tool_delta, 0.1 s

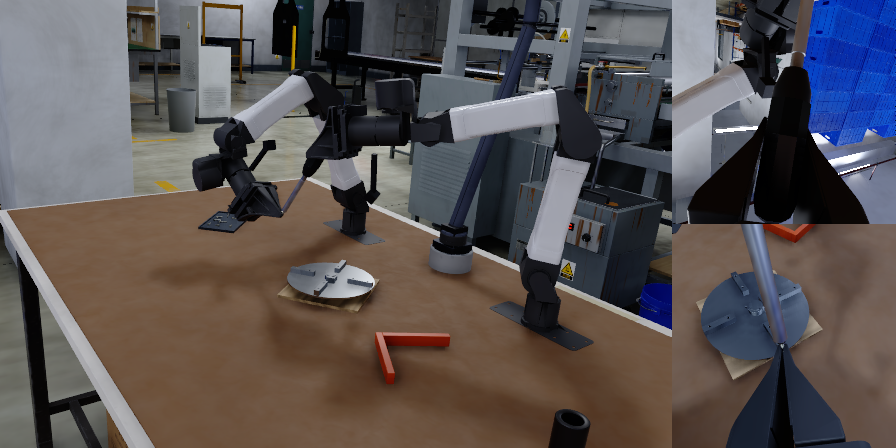R -97 392 1250, 53 54 -65, -68 -19 -71, 1. L -26 254 1214, -88 14 45, -46 -2 -89, 29. Camera 531, 2 31 95, 100 -6 0

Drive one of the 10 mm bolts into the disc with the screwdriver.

R501500501500500500499 L501500500500500500490
